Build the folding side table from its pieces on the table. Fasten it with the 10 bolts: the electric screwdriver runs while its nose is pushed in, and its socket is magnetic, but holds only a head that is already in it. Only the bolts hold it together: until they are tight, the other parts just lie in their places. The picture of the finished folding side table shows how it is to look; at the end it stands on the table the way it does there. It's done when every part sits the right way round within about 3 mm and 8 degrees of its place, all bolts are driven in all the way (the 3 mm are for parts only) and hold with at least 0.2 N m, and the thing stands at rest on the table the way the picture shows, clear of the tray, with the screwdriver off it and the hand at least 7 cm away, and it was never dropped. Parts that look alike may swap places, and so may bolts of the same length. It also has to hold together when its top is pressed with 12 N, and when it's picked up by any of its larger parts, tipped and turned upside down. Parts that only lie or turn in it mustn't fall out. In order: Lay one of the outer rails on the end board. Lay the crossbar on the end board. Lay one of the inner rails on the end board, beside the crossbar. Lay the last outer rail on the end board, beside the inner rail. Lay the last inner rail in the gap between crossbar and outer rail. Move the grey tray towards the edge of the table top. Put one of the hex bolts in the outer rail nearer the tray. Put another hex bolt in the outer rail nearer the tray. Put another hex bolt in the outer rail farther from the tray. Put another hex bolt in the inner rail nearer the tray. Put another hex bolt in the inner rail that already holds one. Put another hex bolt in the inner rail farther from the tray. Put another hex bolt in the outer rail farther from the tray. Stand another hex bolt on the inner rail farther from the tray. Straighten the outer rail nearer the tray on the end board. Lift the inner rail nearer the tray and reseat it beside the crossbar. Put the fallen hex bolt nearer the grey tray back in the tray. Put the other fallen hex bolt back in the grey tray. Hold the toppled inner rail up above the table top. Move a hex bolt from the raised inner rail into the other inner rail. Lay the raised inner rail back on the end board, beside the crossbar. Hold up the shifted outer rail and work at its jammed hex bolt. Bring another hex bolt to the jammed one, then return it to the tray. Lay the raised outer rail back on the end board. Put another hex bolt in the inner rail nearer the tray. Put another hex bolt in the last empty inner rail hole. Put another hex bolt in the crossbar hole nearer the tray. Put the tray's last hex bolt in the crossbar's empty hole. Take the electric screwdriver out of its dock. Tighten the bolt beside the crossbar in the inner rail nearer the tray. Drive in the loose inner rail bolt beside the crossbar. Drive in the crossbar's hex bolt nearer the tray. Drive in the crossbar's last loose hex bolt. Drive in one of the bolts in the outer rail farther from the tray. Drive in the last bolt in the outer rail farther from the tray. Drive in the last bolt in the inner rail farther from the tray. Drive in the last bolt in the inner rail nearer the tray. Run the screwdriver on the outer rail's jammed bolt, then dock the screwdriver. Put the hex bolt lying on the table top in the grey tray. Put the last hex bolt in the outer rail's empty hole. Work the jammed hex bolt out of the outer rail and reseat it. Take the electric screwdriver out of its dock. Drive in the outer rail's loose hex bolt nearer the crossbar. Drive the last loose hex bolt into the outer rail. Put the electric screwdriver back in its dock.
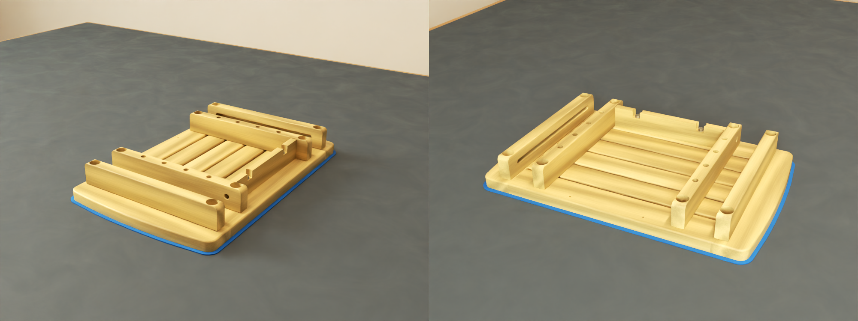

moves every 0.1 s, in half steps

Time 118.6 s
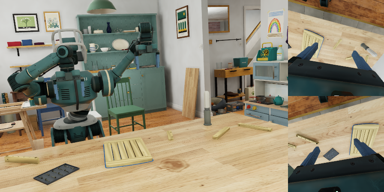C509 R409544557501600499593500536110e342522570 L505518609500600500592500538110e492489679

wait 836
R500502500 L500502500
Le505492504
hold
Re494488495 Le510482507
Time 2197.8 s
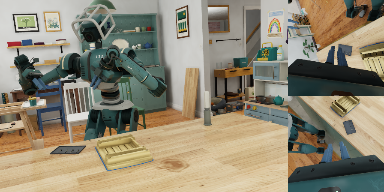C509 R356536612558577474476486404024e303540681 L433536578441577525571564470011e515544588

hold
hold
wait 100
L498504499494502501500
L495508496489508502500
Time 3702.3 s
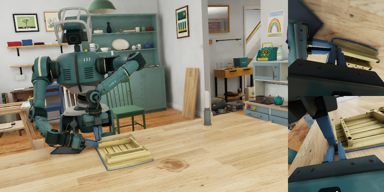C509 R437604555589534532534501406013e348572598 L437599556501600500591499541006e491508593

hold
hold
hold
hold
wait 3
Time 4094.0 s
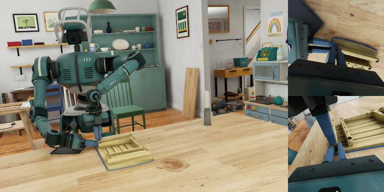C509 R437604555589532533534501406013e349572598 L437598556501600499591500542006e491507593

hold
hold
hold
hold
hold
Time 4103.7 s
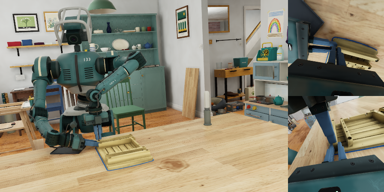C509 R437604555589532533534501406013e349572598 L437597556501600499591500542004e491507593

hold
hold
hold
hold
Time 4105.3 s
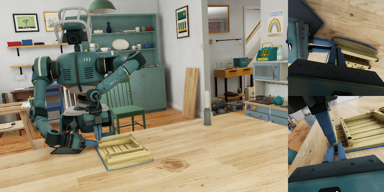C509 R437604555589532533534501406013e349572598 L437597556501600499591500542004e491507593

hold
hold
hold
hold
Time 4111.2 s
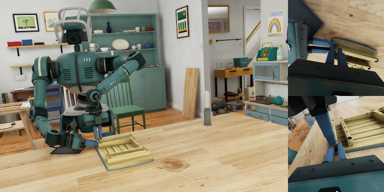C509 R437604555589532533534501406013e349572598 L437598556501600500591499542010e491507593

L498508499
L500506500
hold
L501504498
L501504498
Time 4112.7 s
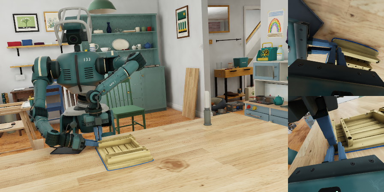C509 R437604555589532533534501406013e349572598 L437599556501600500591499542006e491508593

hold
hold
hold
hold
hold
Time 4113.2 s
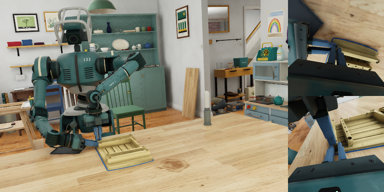C509 R437604555589532533534501406013e349572598 L437599556501600500591499542006e491508593

hold
L501504498
R496514502 L501502498
hold
L501500498
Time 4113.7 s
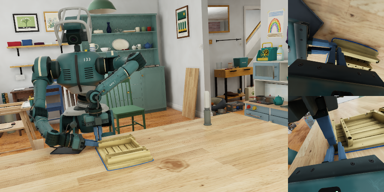C509 R437604555589532533534501406013e349572598 L437599556501600500591499542006e491508593

L501498498
L500496497
hold
L501494498
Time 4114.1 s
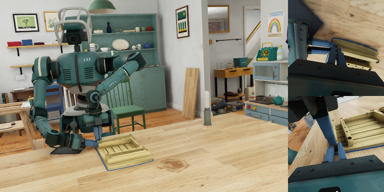C509 R437604555589532533534502406013e349572598 L437599556501600500591499542006e491508593

hold
hold
hold
hold
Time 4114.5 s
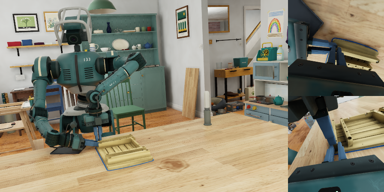C509 R437604555589532533534502406013e348572598 L437599556501600500591499542006e491508593

hold
hold
hold
hold
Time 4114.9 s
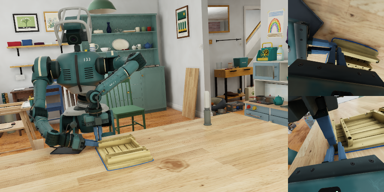C509 R437604555589532533534502406013e349572598 L437599556501600500591499542006e491508593

hold
hold
R496516502
hold
L498494499
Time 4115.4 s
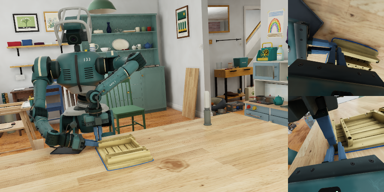C509 R437604555589532533534501406013e349572598 L437599556501600500591499542006e491508593

hold
hold
hold
hold
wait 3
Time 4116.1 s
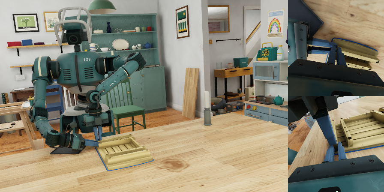C509 R437604555589532533534501406013e349572598 L437599556501600500591499542006e491508593

hold
hold
R496516502
hold
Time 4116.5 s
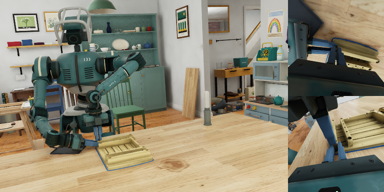C509 R437604555589532533534501406013e349572598 L437599556501600500591499542006e491508593

hold
hold
hold
hold
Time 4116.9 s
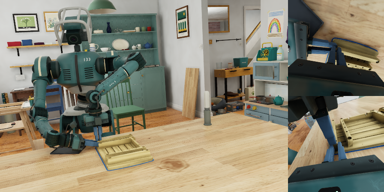C509 R437604555589532533534501406013e349572598 L437599556501600500591499542006e491508593

hold
hold
hold
hold
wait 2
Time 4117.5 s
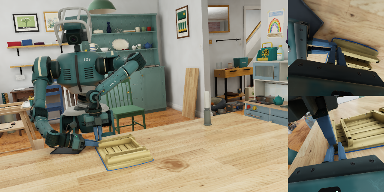C509 R437604555589532533534501406013e349572598 L437599556501600500591499542006e491508593

hold
hold
hold
hold
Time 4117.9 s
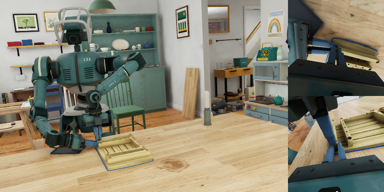C509 R437604555589532533534501406013e349572598 L437599556501600500591499542006e491508593

hold
hold
hold
hold
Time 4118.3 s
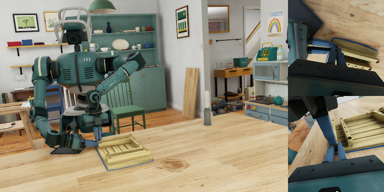C509 R437604555589532533534501406013e349572598 L437599556501600500591499542006e491508593

hold
hold
hold
hold
hold
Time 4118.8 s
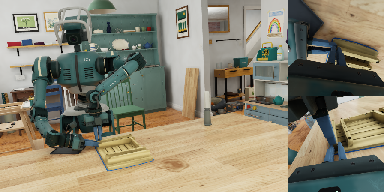C509 R437604555589532533534502406013e349572598 L437599556501600500591499542006e491508593

hold
hold
hold
hold
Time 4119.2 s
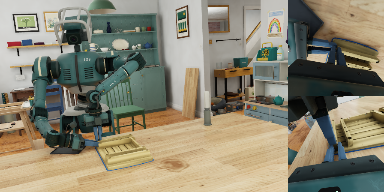C509 R437604555589532533534502406013e349572598 L437599556501600500591499542006e491508593

hold
hold
hold
hold
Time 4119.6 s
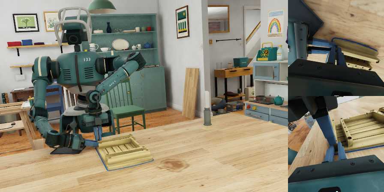C509 R437604555589532533534501406013e349572598 L437599556501600500591499542006e491508593

hold
hold
hold
hold
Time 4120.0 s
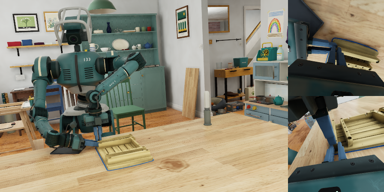C509 R437604555589532533534502406013e349572598 L437599556501600500591499542006e491508593

hold
hold
hold
hold
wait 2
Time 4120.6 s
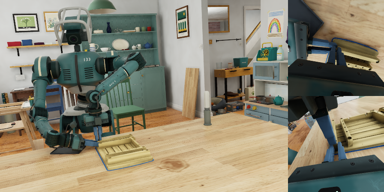C509 R437604555589532533534502406013e349572598 L437599556501600500591499542006e491508593

hold
hold
hold
hold
L500494500
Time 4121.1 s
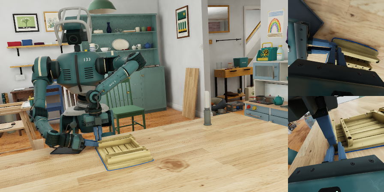C509 R437604555589532533534502406013e349572598 L437599556501600500591499542006e491508593

hold
hold
hold
hold
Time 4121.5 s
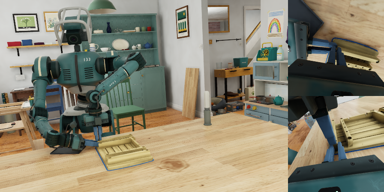C509 R437604555589532533534502406013e349572598 L437599556501600500591499542006e491508593

hold
hold
hold
hold
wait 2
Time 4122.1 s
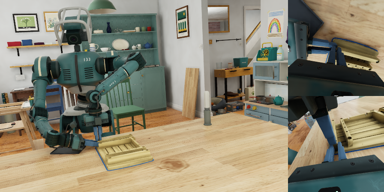C509 R437604555589532533534502406013e349572598 L437599556501600500591499542006e491508593

hold
hold
hold
hold
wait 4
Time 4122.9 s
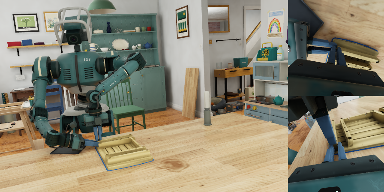C509 R437604555589532533534502406013e349572598 L437599556501600500591499542006e491508593

hold
hold
hold
hold
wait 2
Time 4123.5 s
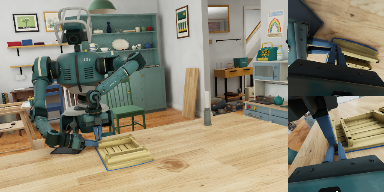C509 R437604555589532533534501406013e349572598 L437599556501600500591499542006e491508593

hold
hold
hold
hold
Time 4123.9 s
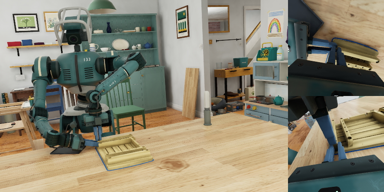C509 R437604555589532533534502406013e349572598 L437599556501600500591499542006e491508593

hold
hold
hold
hold
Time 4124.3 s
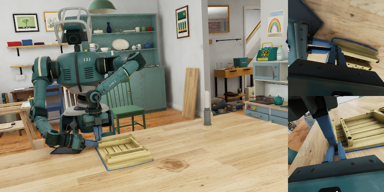C509 R437604555589532533534501406013e349572598 L437599556501600500591499542006e491508593

hold
hold
hold
hold
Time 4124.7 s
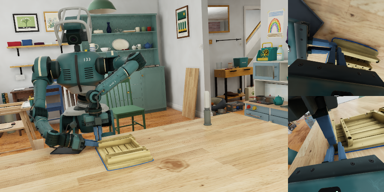C509 R437604555589532533534501406013e349572598 L437599556501600500591499542006e491508593

hold
hold
hold
hold
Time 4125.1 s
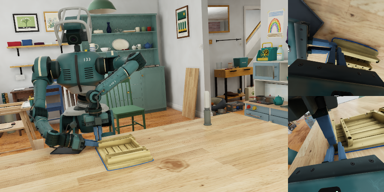C509 R437604555589532533534502406013e349572598 L437599556501600500591499542006e491508593

hold
hold
hold
hold
hold
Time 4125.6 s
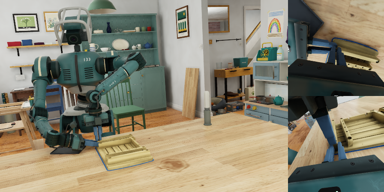C509 R437604555589532533534501406013e349572598 L437599556501600500591499542006e491508593

hold
hold
hold
hold
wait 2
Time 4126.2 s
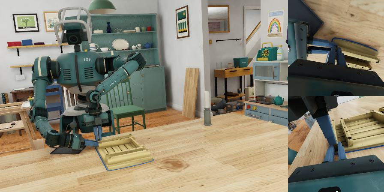C509 R437604555589532533534501406013e349572598 L437599556501600500591499542006e491508593

hold
hold
hold
hold
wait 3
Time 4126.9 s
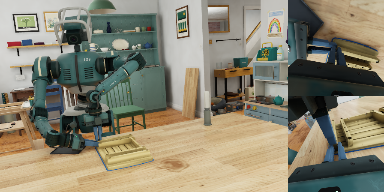C509 R437604555589532533534501406013e349572598 L437599556501600500591499542006e491508593

hold
hold
hold
hold
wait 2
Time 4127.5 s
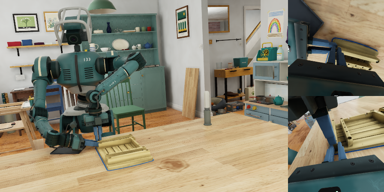C509 R437604555589532533534501406013e349572598 L437599556501600500591499542006e491508593

hold
hold
hold
hold
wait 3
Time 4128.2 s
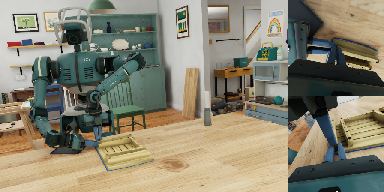C509 R437604555589532533534501406013e349572598 L437599556501600500591499542006e491508593

hold
hold
hold
hold
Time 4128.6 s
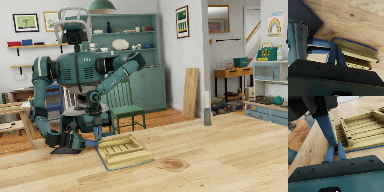C509 R437604555589532533534501406013e349572598 L437599556501600500591499542006e491508593

hold
hold
hold
hold
hold
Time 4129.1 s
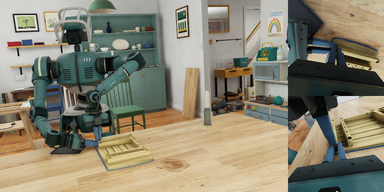C509 R437604555589532533534501406013e349572598 L437599556501600500591499542006e491508593

hold
hold
hold
hold
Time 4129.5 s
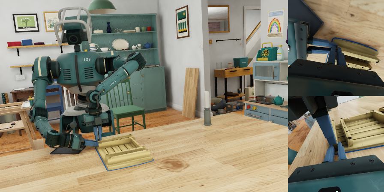C509 R437604555589532533534501406013e349572598 L437599556501600500591499542006e491508593

hold
hold
hold
hold
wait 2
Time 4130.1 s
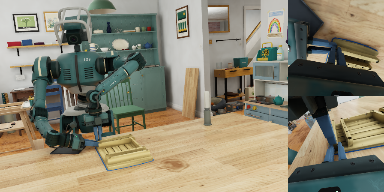C509 R437604555589532533534501406013e349572598 L437599556501600500591499542006e491508593

hold
hold
hold
hold
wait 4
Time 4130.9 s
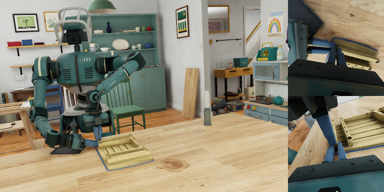C509 R437604555589532533534501406013e349572598 L437599556501600500591499542006e491508593

hold
hold
hold
hold
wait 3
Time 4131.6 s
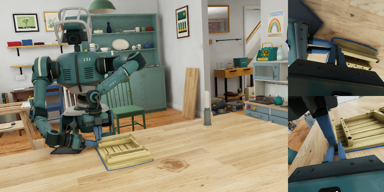C509 R437604555589532533534501406013e349572598 L437599556501600500591499542006e491508593

hold
hold
hold
hold
hold
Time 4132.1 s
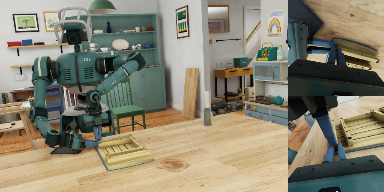C509 R437604555589532533534501406013e349572598 L437598556501600500591499542006e491508593

hold
hold
hold
hold
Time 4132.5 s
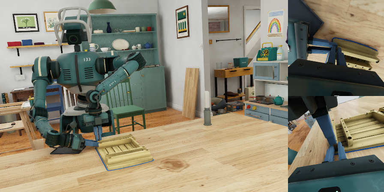C509 R437604555589532533534501406013e349572598 L437598556501600500591499542006e491508593

hold
hold
hold
hold
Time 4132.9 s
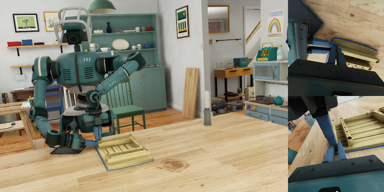C509 R437604555589532533534501406013e349572598 L437598556501600500591499542006e491508593

hold
L500494500
hold
hold
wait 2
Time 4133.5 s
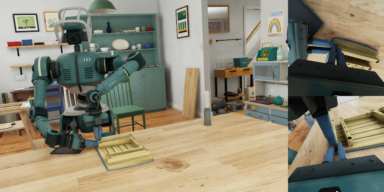C509 R437604555589532533534501406013e349572598 L437598556501600500591499542006e491508593

hold
hold
hold
hold
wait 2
